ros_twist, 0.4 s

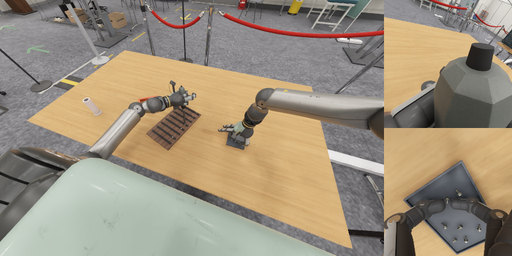R 535 -78 4, -9 10 -99, 46 89 5, 6, tips 0 -12 129, 23 103 129, 0 11 131, -23 102 129. L 659 214 148, 78 -60 -16, -54 -78 32, 0, tips 0 -3 138, 23 33 50, 0 16 77, -23 33 49. Base. Head 20 55. Camera 123 26 635, 54 20 -82, 35 -94 0

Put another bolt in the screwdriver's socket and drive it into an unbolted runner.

right_twist: {linear: {x: 0.000, y: 0.000, z: 0.000}, angular: {x: 0.00, y: 0.00, z: 0.00}}
right_gripper: {position: 0.006}
right_thumb: {thumb_x: 0.000, thumb_y: 0.000, thumb_z: 0.000}
right_index: {index_x: 0.000, index_y: 0.000, index_z: 0.000}
right_middle: {middle_x: 0.000, middle_y: 0.000, middle_z: 0.000}
right_ring: {ring_x: 0.000, ring_y: 0.000, ring_z: 0.000}
left_twist: {linear: {x: -0.067, y: -0.039, z: 0.036}, angular: {x: 0.24, y: -0.44, z: 0.00}}
left_gripper: {position: 0.000}
left_thumb: {thumb_x: 0.000, thumb_y: -0.001, thumb_z: -0.003}
left_index: {index_x: 0.000, index_y: 0.000, index_z: 0.000}
left_middle: {middle_x: 0.000, middle_y: 0.000, middle_z: 0.000}
left_ring: {ring_x: 0.000, ring_y: 0.000, ring_z: 0.000}
cmd_vel: {linear: {x: 0.000, y: 0.000}, angular: {z: 0.000}}
head: {pan: 0.00, tilt: 0.00}
